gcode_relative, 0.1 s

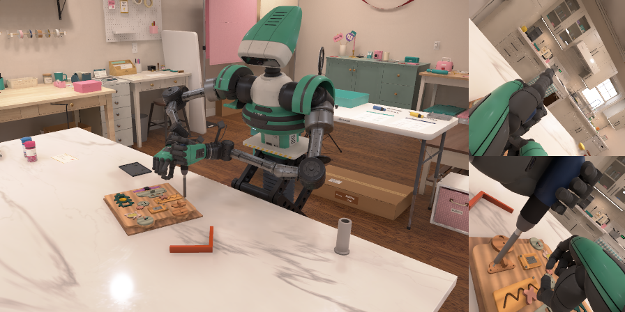R 515 -127 95, 31 16 -94, 84 41 35, 3, tips 17 34 106, 18 60 107, 7 43 74, -10 40 66, -21 39 60. L 519 -105 241, 48 -88 8, -88 -48 -3, 0, tips 64 -96 79, 22 -38 74, 5 -37 74, -11 -30 67, -28 -39 71. Base. Camera 1409 1031 713, -70 -63 -34, -68 74 2

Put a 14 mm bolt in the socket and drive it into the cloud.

T1 G91 G1 X0.0 Y0.0 Z0.0 A0.0 B0.0 C0.0 S2.7
T2 G91 G1 X-1.5 Y-0.6 Z-2.8
